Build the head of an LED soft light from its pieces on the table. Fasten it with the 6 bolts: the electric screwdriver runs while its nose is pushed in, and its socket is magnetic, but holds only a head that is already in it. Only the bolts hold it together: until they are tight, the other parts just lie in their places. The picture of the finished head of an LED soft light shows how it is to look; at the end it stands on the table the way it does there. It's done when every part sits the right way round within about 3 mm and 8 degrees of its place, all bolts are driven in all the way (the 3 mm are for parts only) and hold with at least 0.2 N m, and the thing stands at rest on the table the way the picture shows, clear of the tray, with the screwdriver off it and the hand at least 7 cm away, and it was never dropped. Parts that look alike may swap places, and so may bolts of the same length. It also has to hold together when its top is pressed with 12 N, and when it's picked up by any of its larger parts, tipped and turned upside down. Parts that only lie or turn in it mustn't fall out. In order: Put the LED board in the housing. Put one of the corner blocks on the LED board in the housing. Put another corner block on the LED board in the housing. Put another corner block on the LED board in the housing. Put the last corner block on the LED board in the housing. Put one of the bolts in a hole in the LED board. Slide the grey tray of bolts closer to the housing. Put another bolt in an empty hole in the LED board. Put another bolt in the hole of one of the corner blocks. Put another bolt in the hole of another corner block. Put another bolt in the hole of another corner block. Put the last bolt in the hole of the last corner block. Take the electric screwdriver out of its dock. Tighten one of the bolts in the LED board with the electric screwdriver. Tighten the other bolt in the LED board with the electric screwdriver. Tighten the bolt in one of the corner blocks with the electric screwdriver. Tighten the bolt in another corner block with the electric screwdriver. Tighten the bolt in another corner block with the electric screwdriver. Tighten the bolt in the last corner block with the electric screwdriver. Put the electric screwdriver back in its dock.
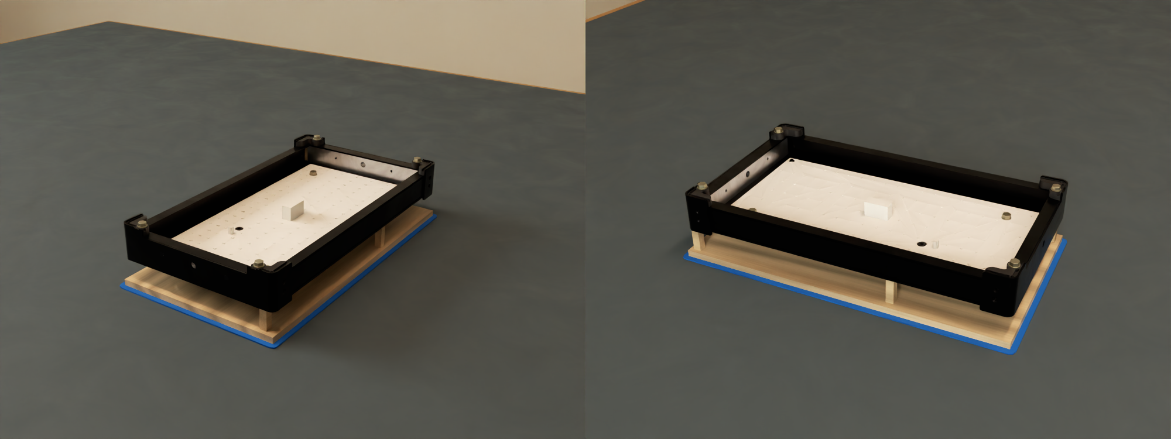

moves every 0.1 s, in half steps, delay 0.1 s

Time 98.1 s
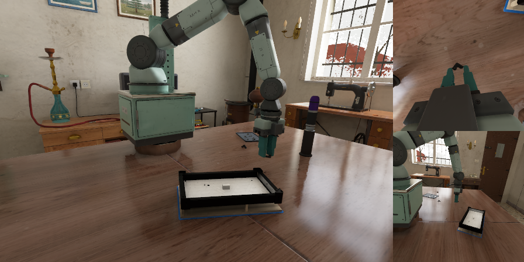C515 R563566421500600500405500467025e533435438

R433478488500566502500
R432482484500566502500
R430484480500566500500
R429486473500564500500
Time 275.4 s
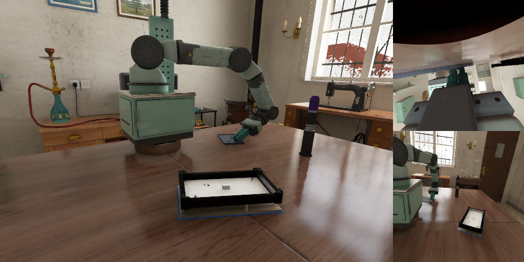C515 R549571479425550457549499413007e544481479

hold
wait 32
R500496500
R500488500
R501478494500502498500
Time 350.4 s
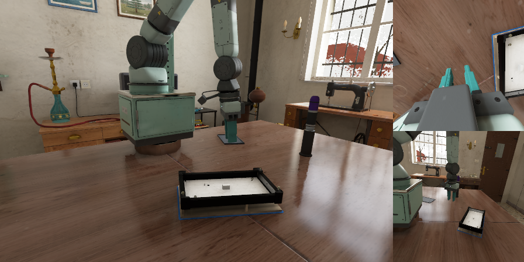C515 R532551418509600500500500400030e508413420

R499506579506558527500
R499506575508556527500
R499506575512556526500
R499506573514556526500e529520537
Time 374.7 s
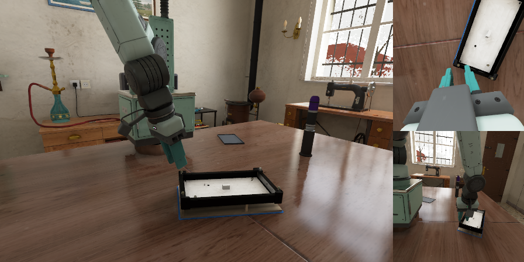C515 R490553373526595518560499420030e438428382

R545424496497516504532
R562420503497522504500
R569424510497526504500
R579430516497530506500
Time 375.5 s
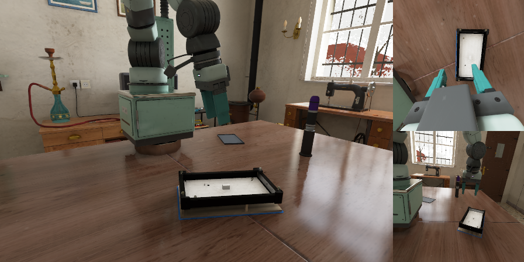C515 R518524379523597507529500404062e458406401

R590460535499528504500
R591466540499528504500
R589470541499528506500
R593470544499528506500
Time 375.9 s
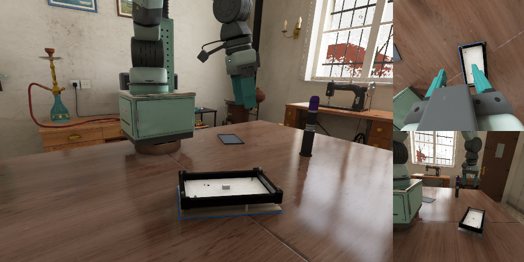C515 R537516386520598502509500400062e472401412

R592474546499528506500
R590478546501528506500
R590482548501528506500
R588484549501528504500
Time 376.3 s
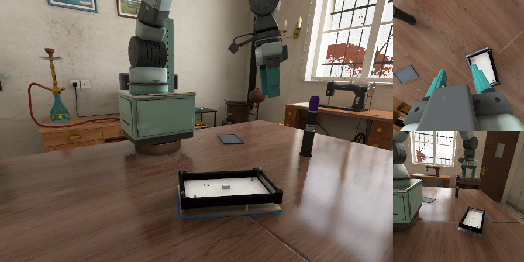C515 R556511396516599498488500401062e486401420

R591484552501528504500
R591486552501528506500
R591488556501528506500
R587492555501528504500
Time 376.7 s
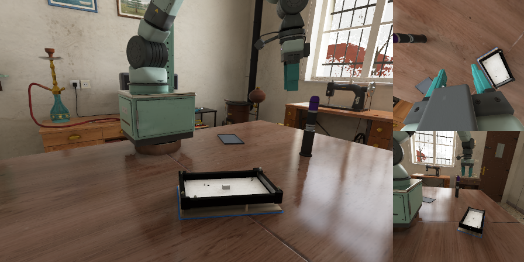C515 R575507408510599496468500405062e500405425

R585492557503528505500
R584494559503528505500
R584496561503530505500
R583498565503532505500
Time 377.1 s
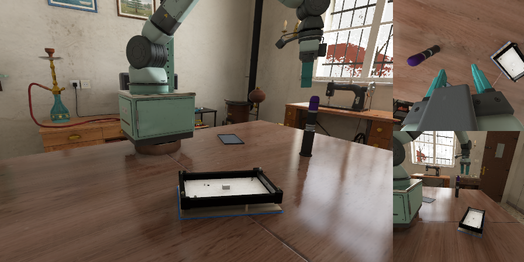C515 R593506420506600497449500414062e513413431

R579500568503532505500
R572502571505532505500
R569504579505532505500
R555508569504524503500
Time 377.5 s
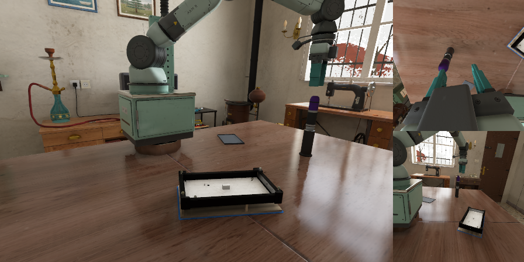C515 R609506435501600499430500429062e527425439

R531512547502512502500
R513516524500506500500
R504520511
R500516502
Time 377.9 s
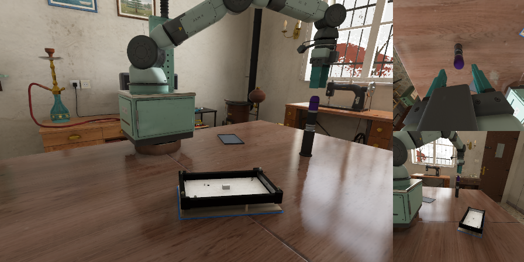C515 R615508444500600500424500436062e535434445

R500508498
hold
hold
hold
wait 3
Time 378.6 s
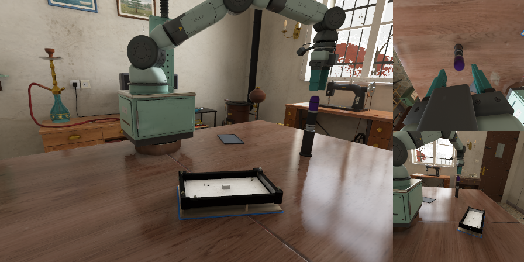C515 R615510444500600500424500435062e535435445

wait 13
R500504500
R496522499
R494544499500500500484
R496562499
R498566500e510524487
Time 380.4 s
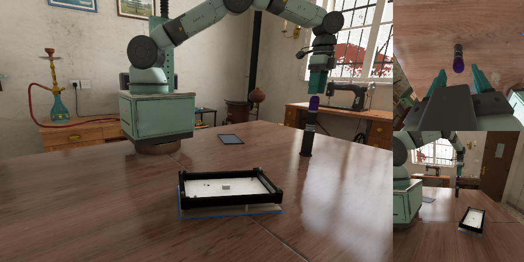C515 R614515444500600500424500435062e535435445

R500570500
R500566498
R500558500
R502540500
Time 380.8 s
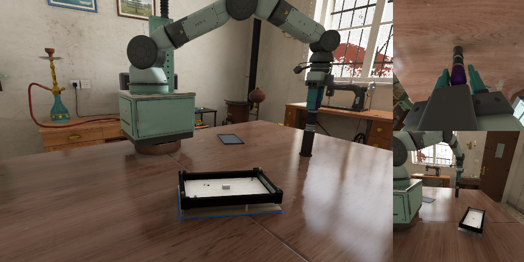C515 R614529444500600500424500435046e538441443

R502522500
R500508500
hold
R500500500500500500460
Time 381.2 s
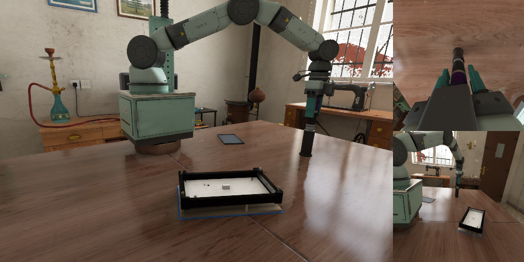C515 R614535444500600500424500435046e539444443

R500500500500500500460
R500500500500500500460
R498500500500500500490
R498500500500500500490
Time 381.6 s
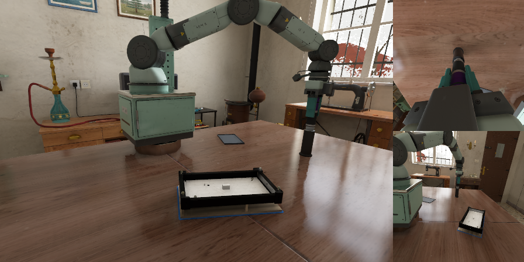C515 R614535444500600500424500435032e539444443

R500500500500500500490
hold
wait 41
R500492500
R500478500
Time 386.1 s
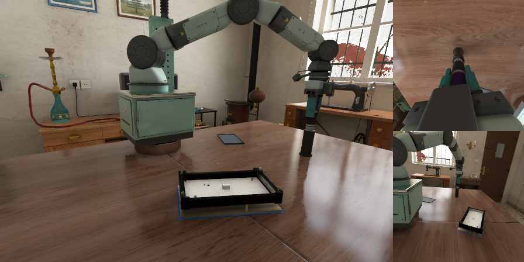C515 R614535444500600500424500435032e539444443

R500456500
R500436500
R500428500
R500426500
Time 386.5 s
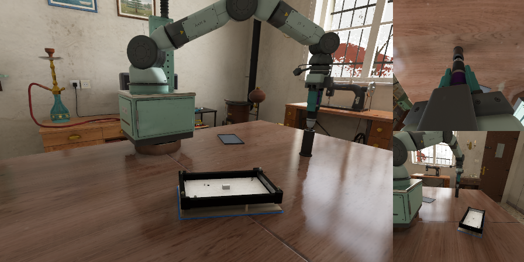C515 R614527444500600500424500435032e537440444

R500430500
R500430500
R486436500500496500500
R458448498502492500500
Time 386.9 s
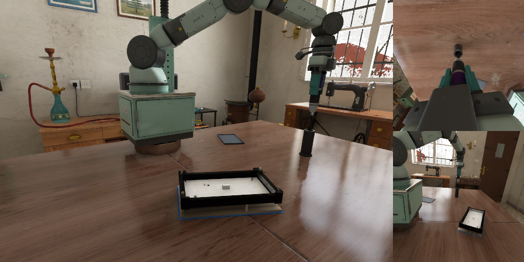C515 R614512444500600500424500435032e534434444

R431462490502488500500
R412474477500482502500
R403480461500476502500
R399484455500474500500
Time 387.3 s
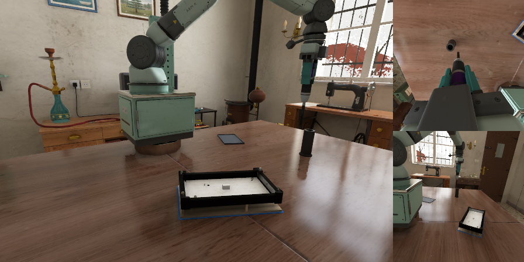C515 R601504441500600500430500429032e523420442

R402488451500476500500
R405492446500478502500
R405494442500478502500
R406496440500478502500
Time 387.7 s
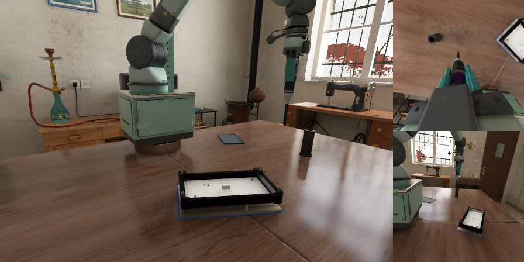C515 R581502431500600500444500417032e508407436

R408498440500478500500
R410498436500478500500
R411500434500478502500
R415502435500480502500
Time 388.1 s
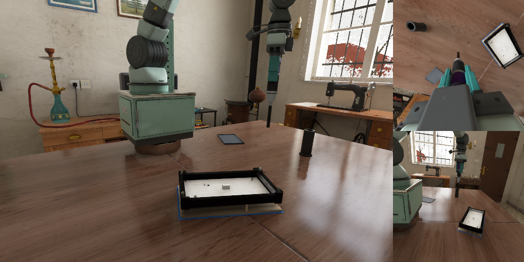C515 R561502418501600500458500409032e494399433

R415502433500480500500
R417504431500480500500
R417506429500478502500
R420510428500478502500
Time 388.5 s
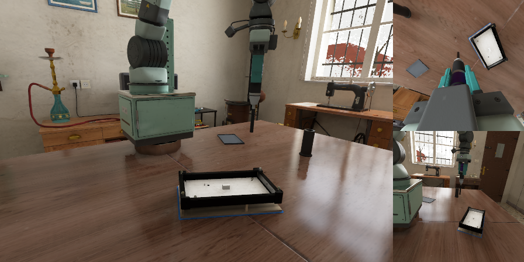C515 R543503403500600500472500404032e483396430

R420512426500478500500
R422514426500480500500
R422516424500478500500
R424520424500476500500
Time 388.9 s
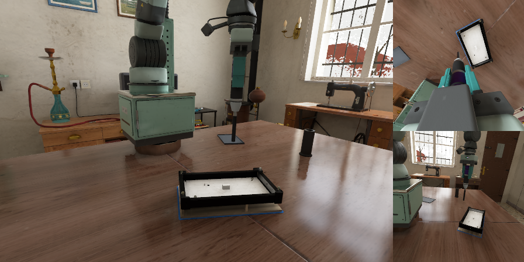C515 R527505388500600500487500401032e476395426

R428524423500476500500
R433528419500478502500
R440536416500476502500
R453544420498476500500
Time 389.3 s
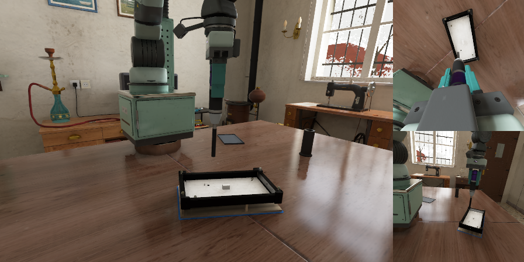C515 R511511371500600501505501400032e472398417

R466548428498482500500
R481540449500490500500
R494530471
R500522488
